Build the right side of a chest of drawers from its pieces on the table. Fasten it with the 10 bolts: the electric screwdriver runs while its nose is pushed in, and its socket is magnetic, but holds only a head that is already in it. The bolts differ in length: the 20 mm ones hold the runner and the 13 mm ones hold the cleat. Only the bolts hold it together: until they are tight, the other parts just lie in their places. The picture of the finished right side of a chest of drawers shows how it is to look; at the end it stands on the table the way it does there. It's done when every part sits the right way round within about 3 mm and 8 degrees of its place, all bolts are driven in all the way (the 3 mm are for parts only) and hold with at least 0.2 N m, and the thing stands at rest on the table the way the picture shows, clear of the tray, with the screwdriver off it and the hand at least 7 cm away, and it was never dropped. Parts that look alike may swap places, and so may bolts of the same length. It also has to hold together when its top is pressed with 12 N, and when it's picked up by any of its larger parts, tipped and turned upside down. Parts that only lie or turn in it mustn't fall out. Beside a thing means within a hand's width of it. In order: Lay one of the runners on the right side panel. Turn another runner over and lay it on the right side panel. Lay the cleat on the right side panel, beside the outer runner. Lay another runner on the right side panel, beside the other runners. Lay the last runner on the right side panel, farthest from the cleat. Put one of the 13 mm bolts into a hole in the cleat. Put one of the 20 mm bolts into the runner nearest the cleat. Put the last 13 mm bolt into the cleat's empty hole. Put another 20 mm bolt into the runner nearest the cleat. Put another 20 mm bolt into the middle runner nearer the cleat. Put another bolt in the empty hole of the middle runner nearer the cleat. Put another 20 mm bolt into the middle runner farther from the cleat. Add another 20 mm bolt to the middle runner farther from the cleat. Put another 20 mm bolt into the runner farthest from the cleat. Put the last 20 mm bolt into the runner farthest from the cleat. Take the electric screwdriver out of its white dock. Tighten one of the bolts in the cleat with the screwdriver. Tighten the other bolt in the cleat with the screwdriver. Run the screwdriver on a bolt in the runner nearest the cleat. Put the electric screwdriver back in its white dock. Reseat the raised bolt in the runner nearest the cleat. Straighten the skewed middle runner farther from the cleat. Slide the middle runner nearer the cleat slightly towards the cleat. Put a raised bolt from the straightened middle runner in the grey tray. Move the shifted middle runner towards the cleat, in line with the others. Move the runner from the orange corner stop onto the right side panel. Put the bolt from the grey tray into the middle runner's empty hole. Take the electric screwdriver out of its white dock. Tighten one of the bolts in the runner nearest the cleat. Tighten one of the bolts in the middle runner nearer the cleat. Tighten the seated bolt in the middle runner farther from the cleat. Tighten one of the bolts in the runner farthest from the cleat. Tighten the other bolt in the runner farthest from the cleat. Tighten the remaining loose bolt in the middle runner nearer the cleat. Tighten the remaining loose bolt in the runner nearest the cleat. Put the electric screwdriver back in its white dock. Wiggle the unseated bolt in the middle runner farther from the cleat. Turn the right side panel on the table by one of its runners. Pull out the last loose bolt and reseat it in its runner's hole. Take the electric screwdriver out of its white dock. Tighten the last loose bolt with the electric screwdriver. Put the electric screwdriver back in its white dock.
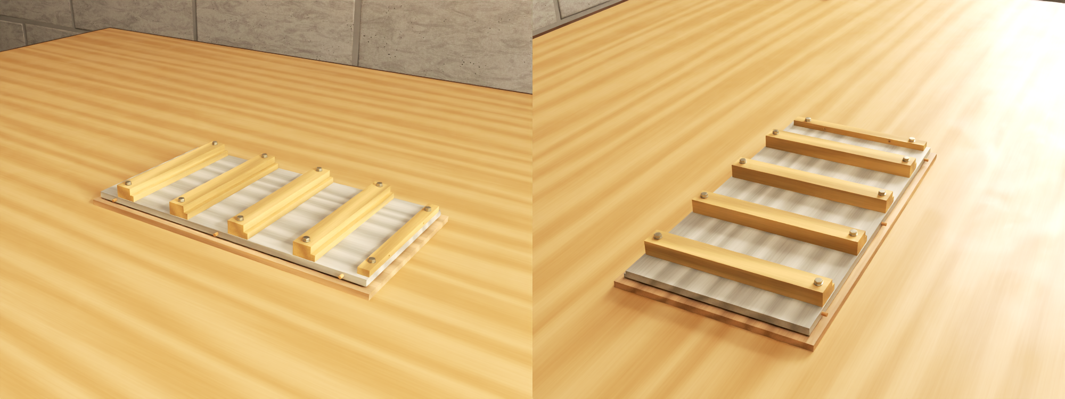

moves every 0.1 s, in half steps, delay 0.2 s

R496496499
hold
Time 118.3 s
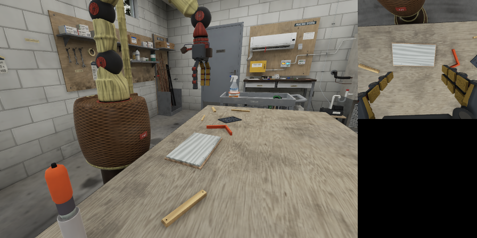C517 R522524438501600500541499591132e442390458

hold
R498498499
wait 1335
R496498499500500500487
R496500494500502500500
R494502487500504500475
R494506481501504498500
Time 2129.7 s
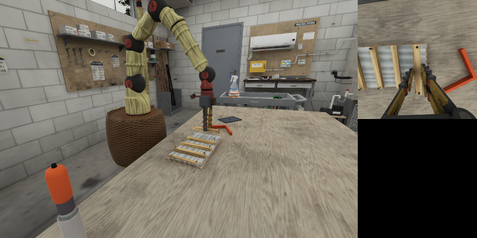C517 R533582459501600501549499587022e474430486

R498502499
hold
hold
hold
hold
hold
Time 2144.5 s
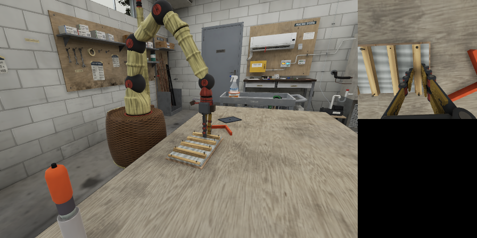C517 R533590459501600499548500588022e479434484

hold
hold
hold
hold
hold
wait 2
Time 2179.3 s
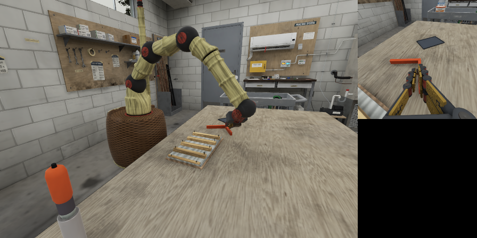C517 R568583478501559581600498500006e507469459

R415466465442498501500
R410474466440498501500
R406486466438498500500
R405494464437498502500
R405498464437498502500
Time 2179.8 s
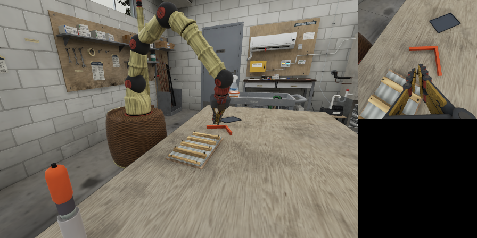C517 R547575470502589545600498500006e485440473

R407498464438498500500
R415498470442498499500
R424502475448500502500
R430506475452500501500
R435510475455500500500
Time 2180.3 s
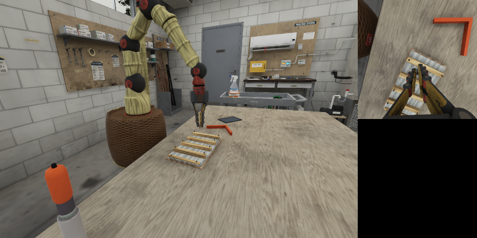C517 R523576461503600493600497502006e463425491

R444514479460498500500
R461518485470498499500
R478518490481500499500
R491516495
R496510499
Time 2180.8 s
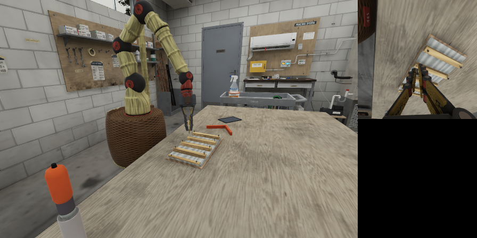C517 R509580456503592461600498503006e453428499

R498504499
hold
hold
hold
hold
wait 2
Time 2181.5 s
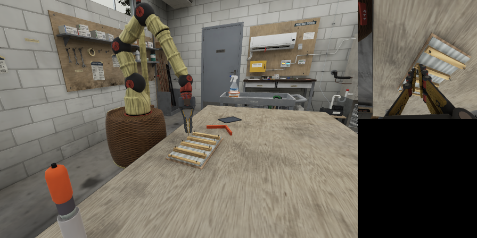C517 R509583456503591459600498503006e454431500

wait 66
R498500499501498498500
R498504499500498496500
R498504499500498496500
R498502499
R498500499501500498500
R499500497
R499500497
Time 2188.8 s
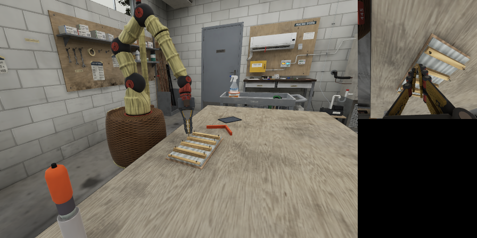C517 R509584456506591459600496504006e453432500

R498500499
R497498501
hold
R496498499
R499498497
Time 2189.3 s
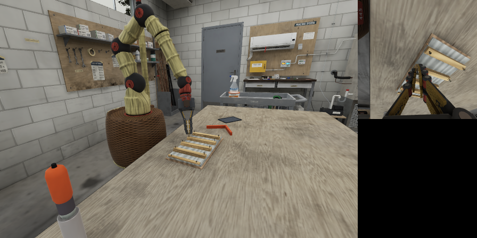C517 R509584456506591459600495504006e453432500

R500498500
hold
R496498500
hold
R497498497
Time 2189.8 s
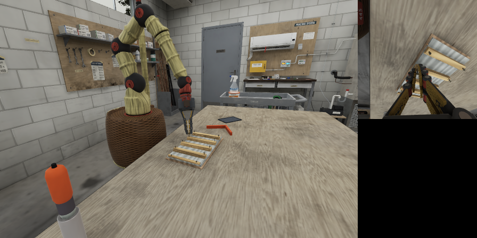C517 R509584456506591459600495504006e453432500

R499498497
R499498502
hold
R496498499
hold
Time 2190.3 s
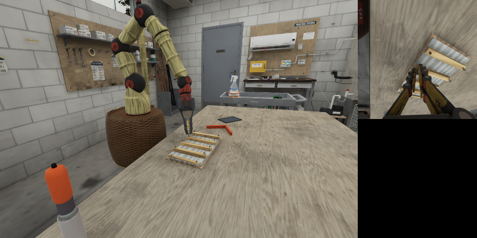C517 R509585456506591459600495504006e453432500

hold
R498498499
hold
hold
R498498499
hold
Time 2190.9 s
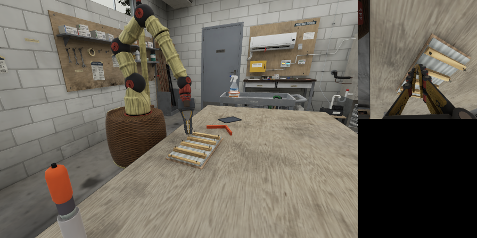C517 R509585456506591459600495504006e453432499

hold
hold
hold
hold
hold
hold
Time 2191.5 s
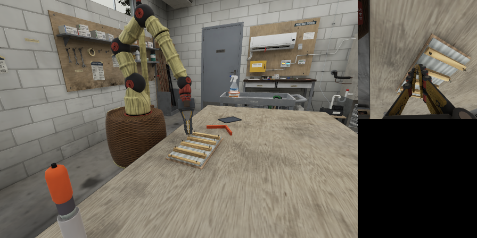C517 R509585456506591459600495504006e453432499

hold
hold
hold
hold
hold
R498498499
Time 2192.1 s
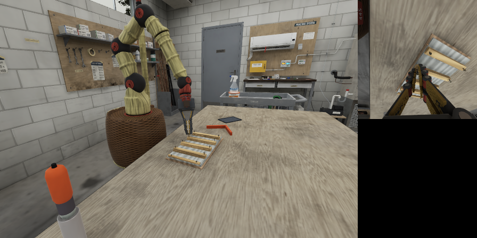C517 R509585456506591459600495504006e453432499

R498500499
R498502499
R498504499
R498504499
R498502499
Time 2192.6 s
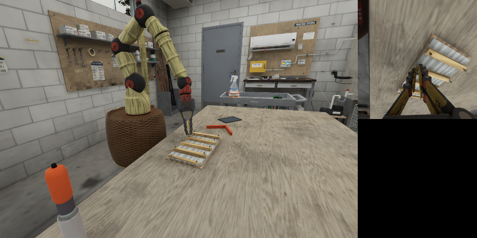C517 R509586456506591459600495504006e453433499

R498500499500500500507
hold
hold
hold
hold
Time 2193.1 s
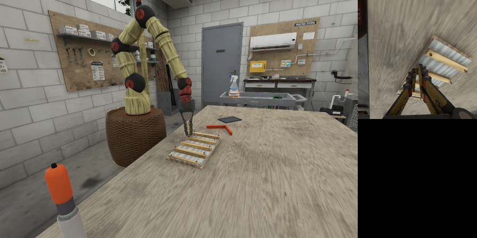C517 R509587456506591459600496504006e454433499

hold
R498494499
R498490499
R498480499
R499466497
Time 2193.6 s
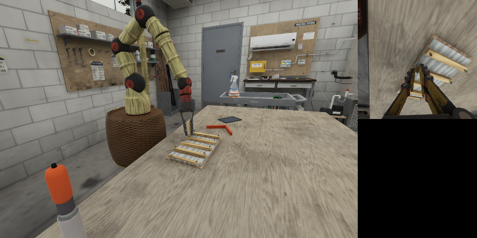C517 R509586456506591459600496504013e454433499

R497458497
R496458499
R498464499
R500476500
R498486499
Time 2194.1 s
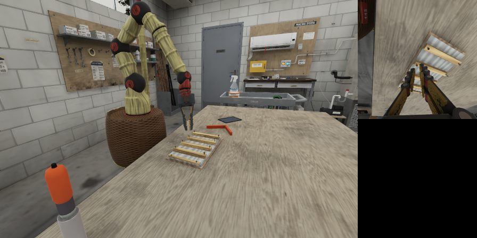C517 R509577456506591459600495504013e448428501

hold
hold
hold
hold
hold
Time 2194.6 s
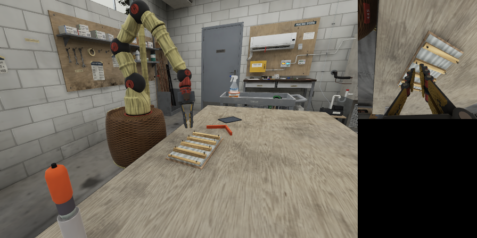C517 R509575456506591459600496504013e447427501

hold
hold
hold
hold
hold
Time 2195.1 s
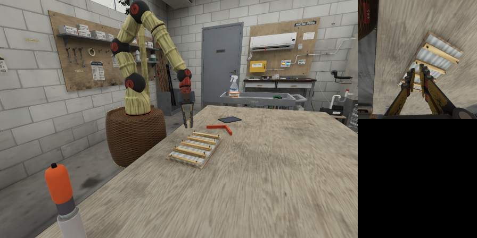C517 R509575456506591459600496504013e447427501

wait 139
R497492497500500500512
R493484491
R488470481503502499523
R482454468504504500500
R478438455504506500535
R472428449504506501500
R470420444504506501537
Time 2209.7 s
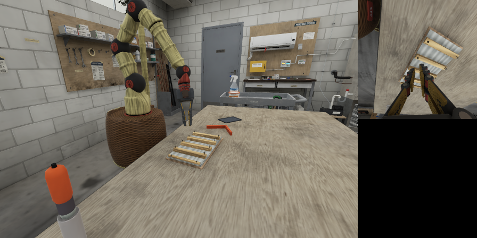C517 R507570452506592460600495502015e443424502

R468416443504506501500
R469412441504508501530
R469412441504508501500
R470414439504506501520
R472418440504506501500
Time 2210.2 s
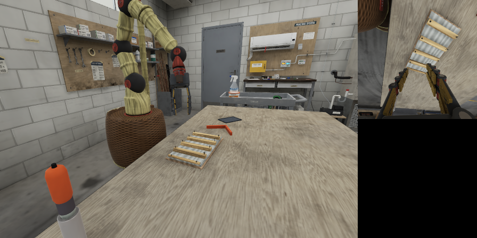C517 R500549438504593464600495497060e431417505

R470426437503508503500
R466438431503508503500
R461454423506510502500
R456470415506510500500
R453482409506510500500
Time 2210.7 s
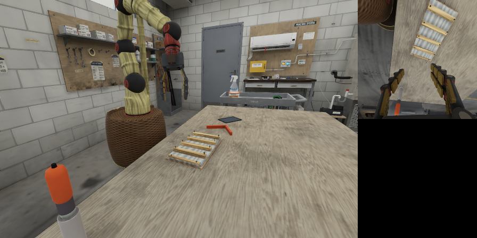C517 R492529421501595468599496491080e428414508

R451490409506510502500
R451494409506512502500
R454496408506512500500
R452498407506510500500
R452498407506510500500
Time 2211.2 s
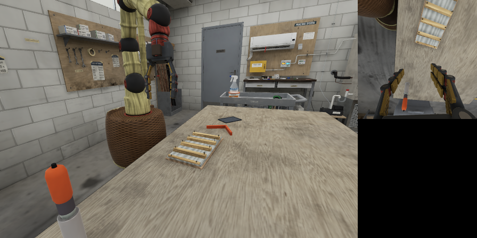C517 R480525397499597476598496481080e435414496

R451498409504510500500
R455498410504510500500
R455498410504510500500
R456498408506510500500
R453500409506510500500
